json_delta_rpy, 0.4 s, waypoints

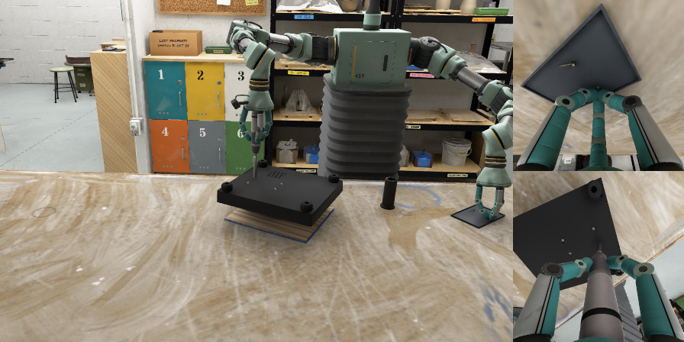R 544 -430 241, 2 -4 -100, -97 -24 -1, 23, tips 0 -18 146, 19 11 146, -17 9 146. L 587 314 20, 28 -1 -96, -46 88 -14, 0, tips 0 7 147, 8 -4 147, -7 -3 148. Base. Camera 1805 -383 641, -93 -3 -38, -4 100 1

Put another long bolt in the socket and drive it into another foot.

{"right": {"position": {"x": 0.3, "y": 0.4, "z": 0.8}, "rotation": {"roll": 0.1, "pitch": 0.0, "yaw": 0.0}, "grip": 0.15, "thumb": {"thumb_x": 1.0, "thumb_y": 28.0, "thumb_z": -17.0}, "index": {"index_x": -39.1, "index_y": -20.0, "index_z": -34.0}, "middle": {"middle_x": 39.8, "middle_y": -19.3, "middle_z": -34.0}}, "left": {"position": {"x": -0.8, "y": -0.4, "z": -3.9}, "rotation": {"roll": -0.1, "pitch": 0.5, "yaw": 0.0}, "grip": 0.34, "thumb": {"thumb_x": 0.0, "thumb_y": -32.8, "thumb_z": -25.6}, "index": {"index_x": -38.0, "index_y": 22.3, "index_z": -39.7}, "middle": {"middle_x": 39.3, "middle_y": 21.9, "middle_z": -41.5}}, "base": {"forward": -0.1, "left": 0.0, "turn_left": 0.0}}
